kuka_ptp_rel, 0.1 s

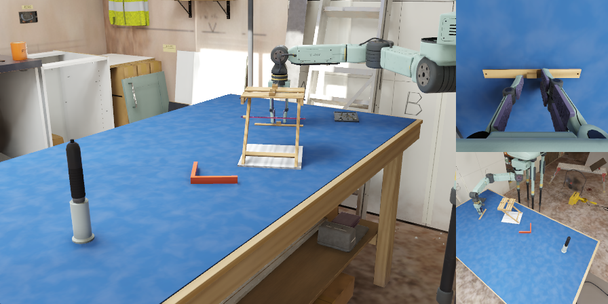R joints 47 92 -93 72 -87 88 -90, 836 -119 30, 0 0 -100, 91 42 0, 32. Torso joints 615. Base. Camera -122 1554 529, 56 -77 -32, -81 -58 -1

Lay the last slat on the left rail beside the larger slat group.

PTP_REL {A1 -0.02, A2 -0.09, A3 -0.07, A4 -0.03, A5 -0.07, A6 -0.09, A7 -0.01}
